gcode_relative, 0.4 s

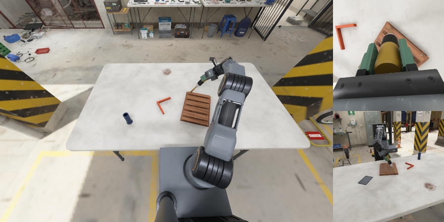R 682 -148 201, 33 47 -82, 49 -83 -28, 37. Base. Camera 11 165 773, 55 -2 -83, -3 -100 0

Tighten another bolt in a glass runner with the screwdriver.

G91 G1 X-4.1 Y-2.3 Z1.3 A0.2 B0.2 C-0.1 S27.8
